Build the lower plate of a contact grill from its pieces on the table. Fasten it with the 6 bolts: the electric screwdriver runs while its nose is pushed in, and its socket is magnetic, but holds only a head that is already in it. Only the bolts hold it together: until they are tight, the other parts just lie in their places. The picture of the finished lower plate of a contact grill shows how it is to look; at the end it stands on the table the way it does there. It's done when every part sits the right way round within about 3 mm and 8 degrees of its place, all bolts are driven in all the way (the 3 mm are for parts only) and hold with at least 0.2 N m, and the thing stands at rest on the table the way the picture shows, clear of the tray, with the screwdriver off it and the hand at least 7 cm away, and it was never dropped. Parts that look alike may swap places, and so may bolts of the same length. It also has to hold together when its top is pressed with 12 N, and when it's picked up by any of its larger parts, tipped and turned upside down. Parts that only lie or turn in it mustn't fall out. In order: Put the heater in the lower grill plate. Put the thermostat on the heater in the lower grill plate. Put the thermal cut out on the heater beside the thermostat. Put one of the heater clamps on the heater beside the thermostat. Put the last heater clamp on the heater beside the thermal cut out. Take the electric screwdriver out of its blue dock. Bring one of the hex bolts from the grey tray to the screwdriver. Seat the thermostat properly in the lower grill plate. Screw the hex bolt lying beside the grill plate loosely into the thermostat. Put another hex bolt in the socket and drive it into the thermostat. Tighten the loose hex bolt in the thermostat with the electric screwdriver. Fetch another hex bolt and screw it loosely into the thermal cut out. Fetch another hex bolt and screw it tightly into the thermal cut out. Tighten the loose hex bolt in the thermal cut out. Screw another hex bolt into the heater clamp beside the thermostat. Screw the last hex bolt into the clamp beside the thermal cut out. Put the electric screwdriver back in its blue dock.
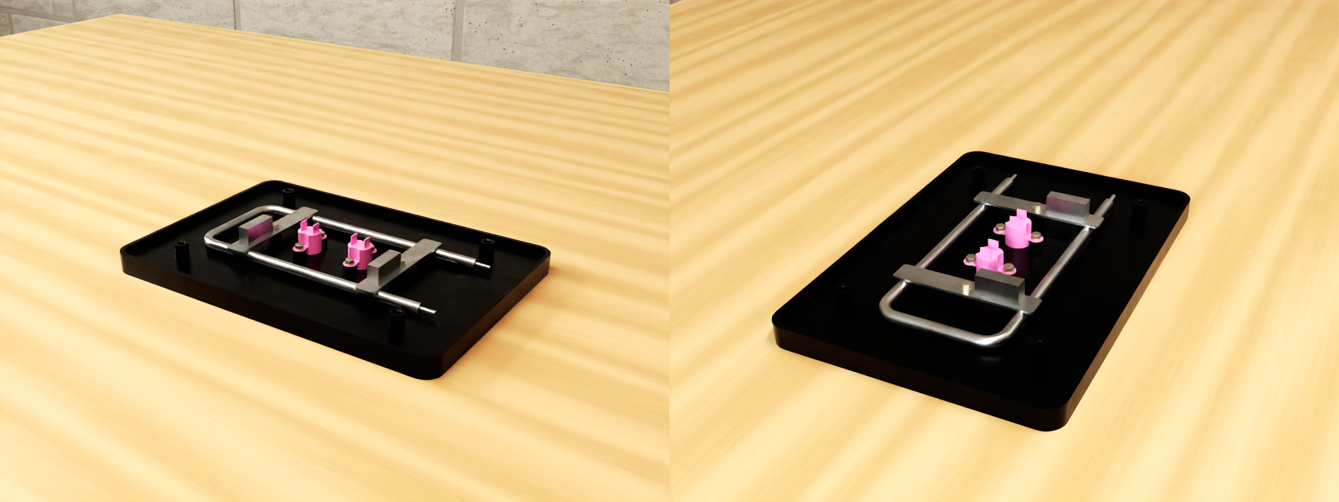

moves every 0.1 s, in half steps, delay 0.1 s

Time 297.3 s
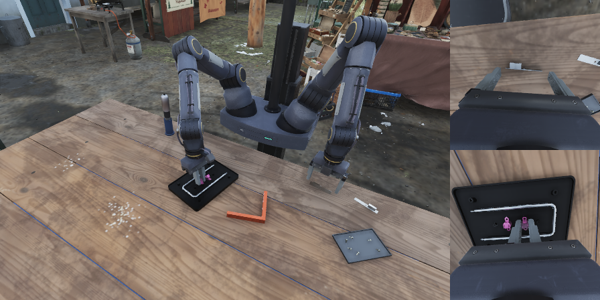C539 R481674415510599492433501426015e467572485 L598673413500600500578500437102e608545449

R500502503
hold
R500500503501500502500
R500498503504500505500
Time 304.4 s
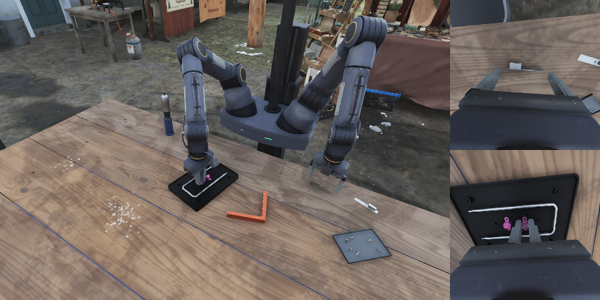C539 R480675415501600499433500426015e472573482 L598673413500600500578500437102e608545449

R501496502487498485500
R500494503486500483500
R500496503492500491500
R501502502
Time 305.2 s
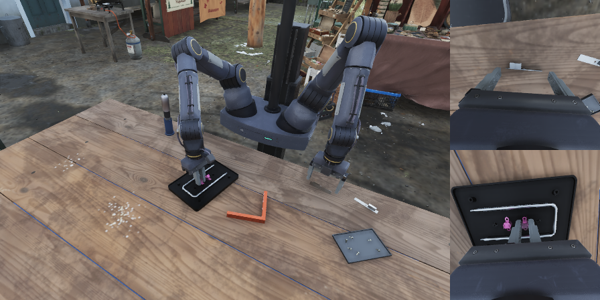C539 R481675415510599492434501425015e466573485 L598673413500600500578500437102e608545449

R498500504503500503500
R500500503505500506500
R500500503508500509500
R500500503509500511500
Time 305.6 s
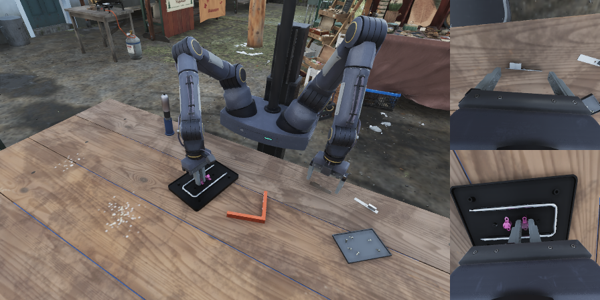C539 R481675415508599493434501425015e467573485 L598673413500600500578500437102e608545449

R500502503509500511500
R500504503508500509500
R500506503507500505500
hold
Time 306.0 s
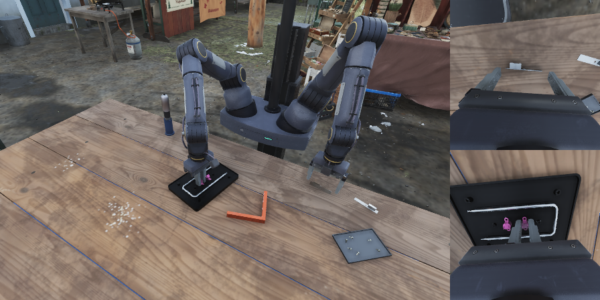C539 R481676415501600500434500425015e472574481 L598673413500600500578500437102e608545449

R500502503501500502500
hold
hold
hold
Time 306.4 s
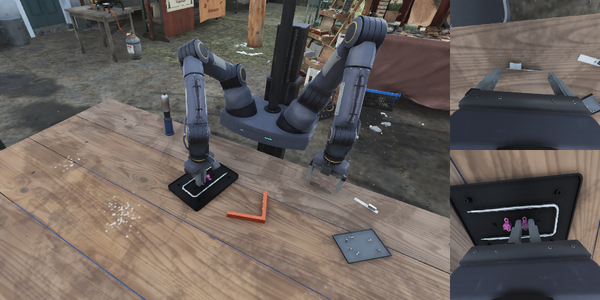C539 R481676415500600501434501425015e473574480 L598673413500600500578500437102e608545449

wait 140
R500502503500500500514
R500502503500500500509
hold
hold
hold
hold
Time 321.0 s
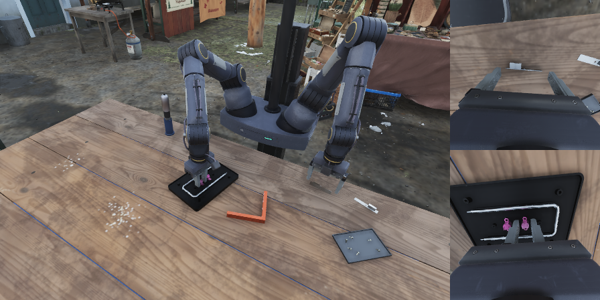C539 R481676415500600502433501425024e473574480 L598673413500600500578500437102e608545449

L500500503
R501490502 L500504503
R500480500 L498510504
R500464500 L498516504
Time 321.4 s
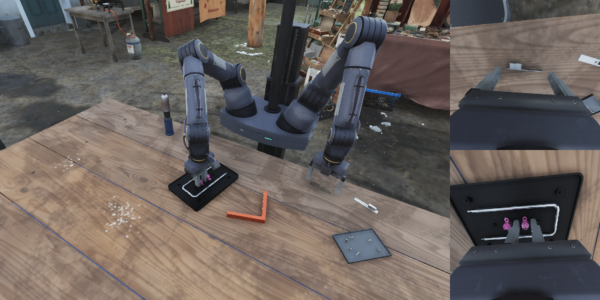C539 R481675415500600502433501425024e473574480 L598673413500600500578500437102e608546449

R499452498 L497520503
R503444500 L498520501
R504444502 L501514502500500500460
R504458502 L501508502500500500460
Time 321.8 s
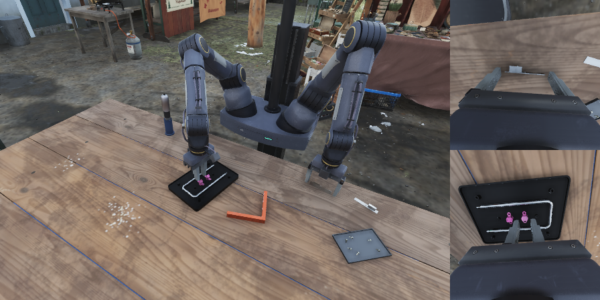C539 R481666415500600501433501425024e473570483 L598678413500600500578500437102e606548446

R500474500 L501502502500500500460
R498488501 L500498503500500500460
L501498502500500500460
L500498503500500500490
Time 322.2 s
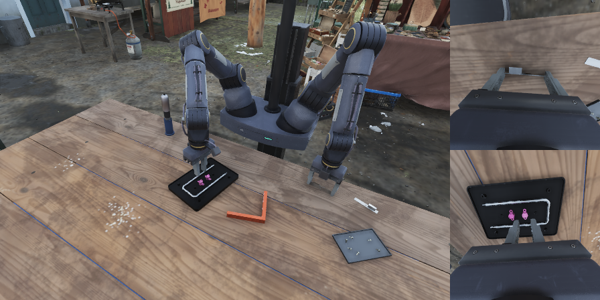C539 R481661415500600501434501425024e474567485 L598678413500600501578500437084e606548445

L498498501500500500490
L500498503500500500490
hold
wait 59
R503496503499502498503 L498494501
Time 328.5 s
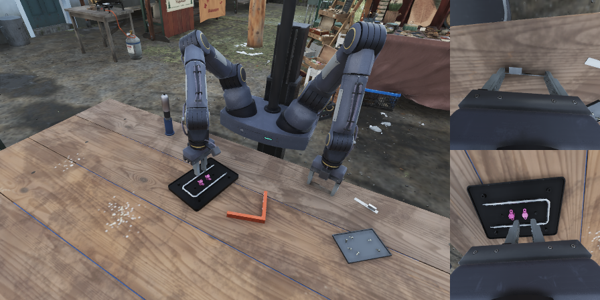C539 R481661415500600501434501425024e474567485 L598678413500600501578501437084e606548445

R506492508497506497500 L498484501
R514484514492512494500 L496470501498498501500
R526472522488522489500 L490452503500494506500
R540460529484532484495 L475444508502486512500
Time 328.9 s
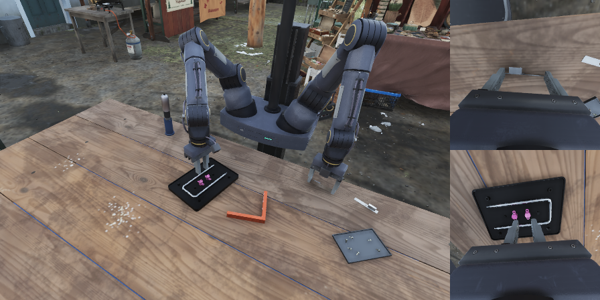C539 R483659417503600498429501430027e473565487 L597674413499600500578501438084e607547447

R554448533481540477500 L452450511504472523500
R563440538478548471500 L429462515508458535500
R569432544479554465500 L407470520514448545500
R569430544480552464500 L397474521518444550500
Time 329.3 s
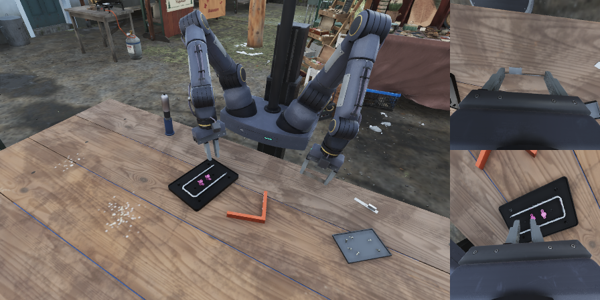C539 R495648424517597480411506455022e473554501 L586665416480598502589519458084e613543456

R566430541483548462500 L395474521524442550500
R561440535488542463500 L396472522531444550500
R552460524490534469500 L398472525538446552500
R540486511494524477500 L401474528541450552500
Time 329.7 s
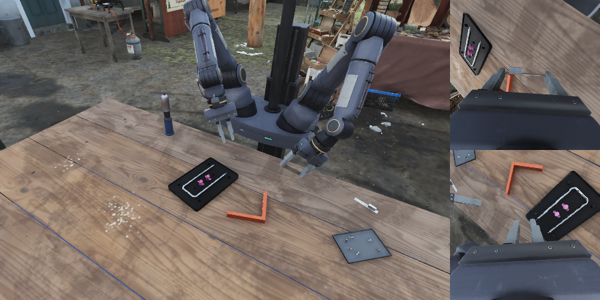C539 R508635431531587462405527485022e475545519 L564659420446584505584554502084e617544455

R535512495497512484500 L400474527545452551500
R528528487498506491500 L398474525550456550500
R518530487 L399472522554462549500
R510522494 L400472521557468549500
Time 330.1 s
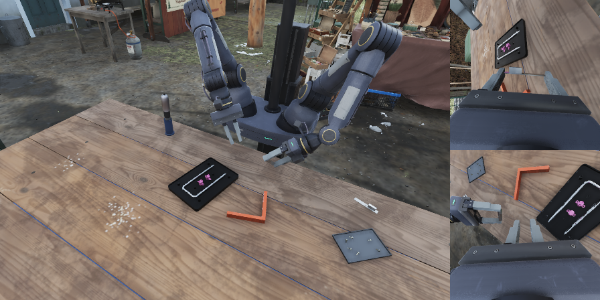C539 R515638430535583456407536493022e475545518 L541653425416554506548570553084e618552443

L404472523558472548500e480564420
R501502502 L419476521554478543500
L429478521548484538500
L445484515539490530500
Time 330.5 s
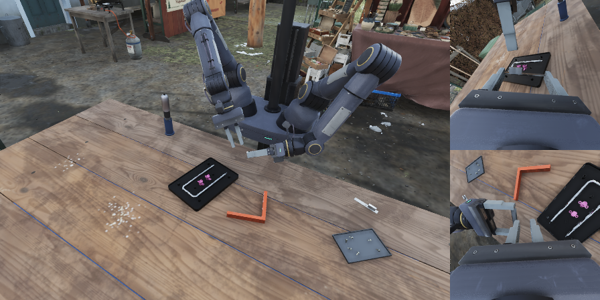C539 R515640429535583456407536493022e475546516 L525649428404526507520556580084e615561431

L463488512525496521500
L479492510515498511500
hold
hold
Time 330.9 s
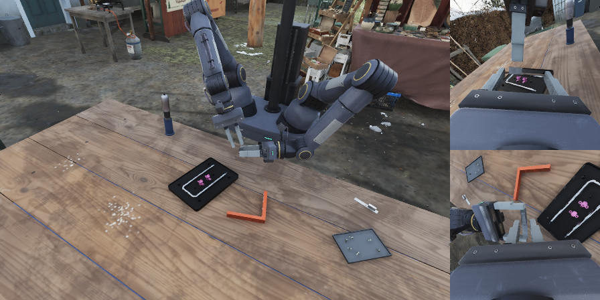C539 R515640429535583456407536493022e475546516 L518647430401512506511544589084e612570423

L501498502500500500500
hold
hold
L498500501
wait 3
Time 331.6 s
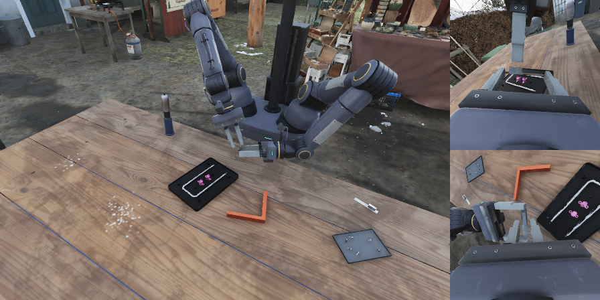C539 R515640429535583456407536493022e475546516 L518647430401512506511544589084e612570423

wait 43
R503502497
R508506494500502500500
R508512491 L501498502
R508512491
R506512492
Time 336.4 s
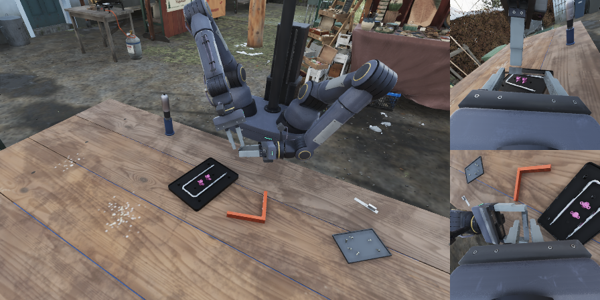C539 R516641428535583456407536494022e476546514 L518647430401512506511544589084e612570423

R503508495
R502504499
hold
hold
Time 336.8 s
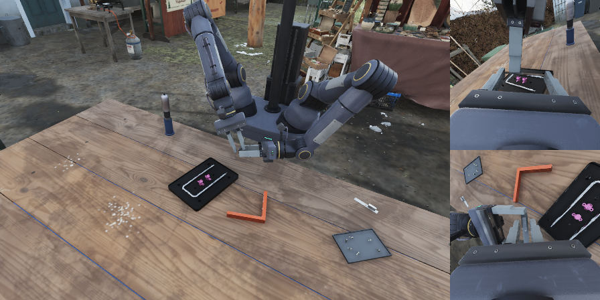C539 R517643426535583456407536494022e476547511 L518647430401512506511544589084e612570423

R498500501500500500478
hold
R501498502
hold
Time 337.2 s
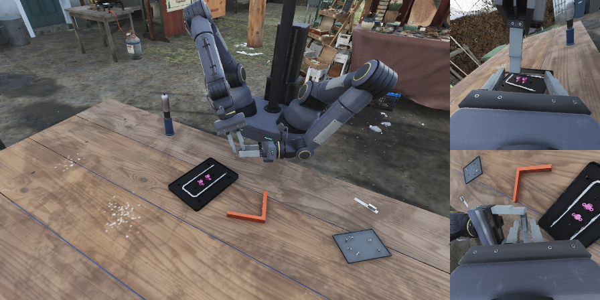C539 R517644426535583456407536494013e476547511 L518647430401512506511544589084e612570423

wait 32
L500500503500500500517
hold
hold
L501498502
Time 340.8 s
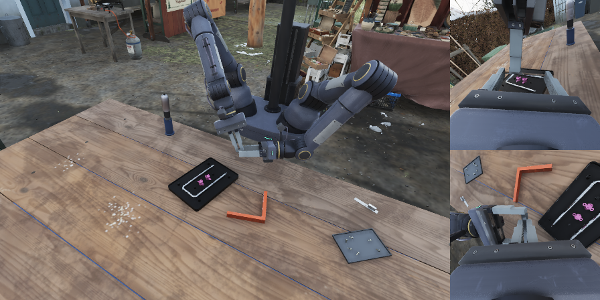C539 R517644426535583456407536494007e476547511 L517647430401512506511544589084e612571423

hold
hold
hold
R497494505 L510498502
R492486509 L521496503
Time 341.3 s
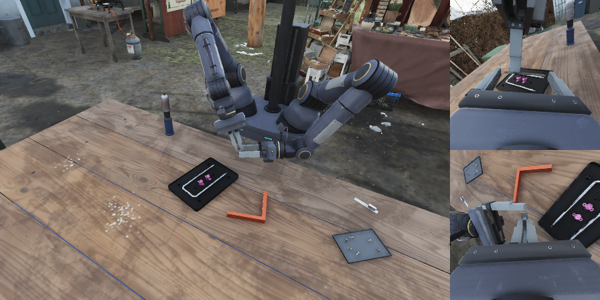C539 R517643426535583456407536494007e476547512 L518647430401512506511544589101e613570423

R485486510501494507500 L541494499496500498500
R478494511504486517500 L559494495489502496460
R470514507509472526500 L572498489471506490460
R462532501513460534500 L581504482450510484460
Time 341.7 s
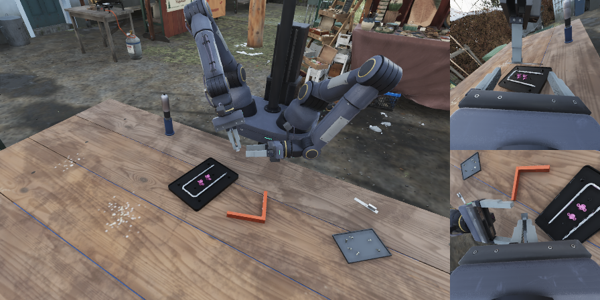C539 R514642428532585459405530489007e476546513 L526646430401514506512547588101e617567427

R452550496518448540500 L586510478435514479500
R448560491520442543500 L586516475427520475460
R453562490522442539500 L582518473424526472460
R461558491523446533500 L581516472426530471460
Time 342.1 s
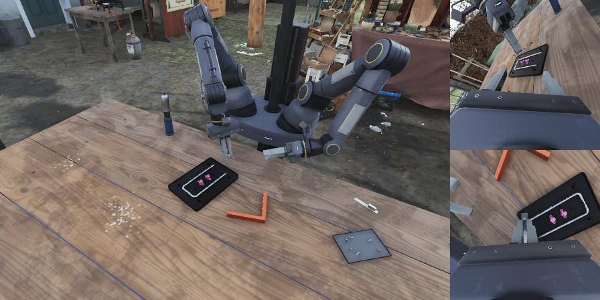C539 R505651427519596479409508458007e477551502 L543648425405530506528576559070e623558437

R466552494519456526500 L582516470429532471460
R472548498515466518500 L582514470430536473500
R480548498510476512500 L583514472433542473500
R487550497508484506500 L583514472436546473500
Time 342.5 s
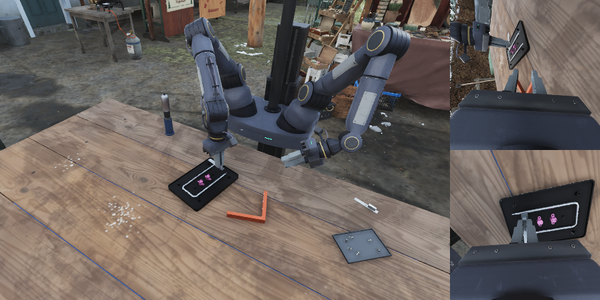C539 R498663425504600497427501431007e479559490 L560651419415552506552585506021e626551447

R493540501504490505500 L584516469440548472500
R497528503 L587518466440552472500
R500514503 L588518465442554471500
R500506503 L585516468447558471500
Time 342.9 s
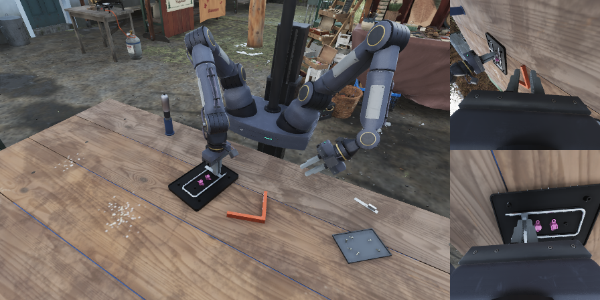C539 R496671425500600501433501425007e479564484 L578655412429570505559564450021e627548452

L585516468450562469500
L586514469454564470500
L586514469457564471500
L588514471461568470500
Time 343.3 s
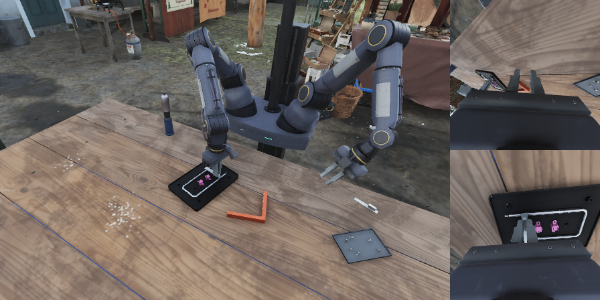C539 R496672425500600501433501425007e479565484 L596658405447585504537527411021e628548452

L586512472466570469500
L588510471469572469500
L585508471474574469500
L585508471479574468500
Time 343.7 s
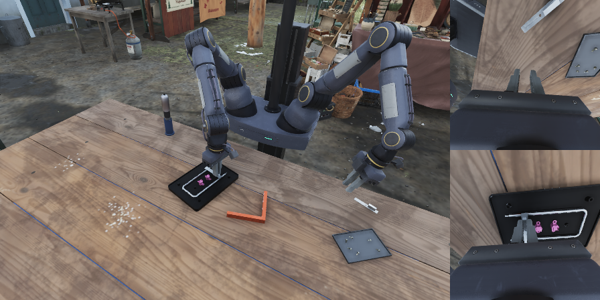C539 R496672425500600501433501426007e479565484 L615661398469595502491499400021e629549451

L582512473483572470500
L576518475487568472500
L560526478492556475500
L545536486496544480500
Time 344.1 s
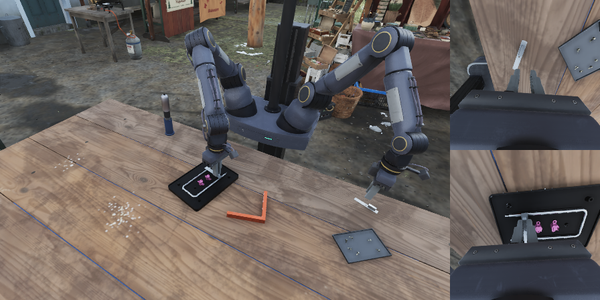C539 R496672425500600501433501426007e479565484 L632664392490600501441495419021e630552448

R500500503 L526534494498526488500
L511528501
L503516503499502498500
L500506503
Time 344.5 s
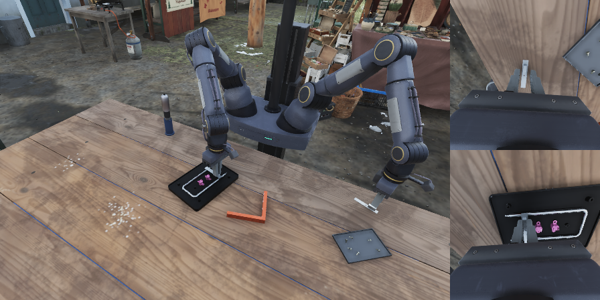C539 R496673425500600501433501426007e479565484 L639672390500600500425500434021e631556443

hold
hold
hold
hold
hold
hold
hold
L498498501
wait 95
R498500501502500499500
